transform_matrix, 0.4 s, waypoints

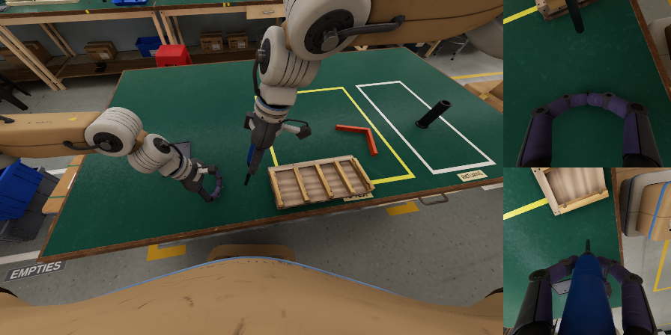R 341 -4 165, -3 19 -98, -98 17 6, 24, tips 0 -20 146, 0 21 147. L 339 101 16, 8 -49 -87, -99 6 -12, 0, tips 0 8 129, 0 -6 130. Base. Head 0 57. Camera 100 1 509, 54 0 -84, 0 -100 0
right matrix: -0.177 -0.984 -0.026 0.341 -0.968 0.169 0.188 -0.004 -0.180 0.058 -0.982 0.165; gripper: 0.024; thumb: 0.000 -0.020 0.146; index: 0.000 0.021 0.147
left matrix: -0.107 -0.991 0.076 0.339 -0.867 0.055 -0.495 0.101 0.486 -0.119 -0.866 0.016; gripper: 0.000; thumb: 0.000 0.008 0.129; index: 0.000 -0.006 0.130
base: 0.000 0.000 0.000
head: 0.001 0.996

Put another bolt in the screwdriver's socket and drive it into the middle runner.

right matrix: -0.177 -0.984 -0.026 0.341 -0.968 0.169 0.187 -0.004 -0.179 0.058 -0.982 0.166; gripper: 0.009; thumb: 0.000 0.007 0.132; index: 0.000 -0.018 0.124
left matrix: -0.042 -0.991 0.125 0.337 -0.673 -0.064 -0.737 0.071 0.738 -0.115 -0.665 0.014; thumb: 0.000 0.005 0.128; index: 0.000 -0.001 0.128
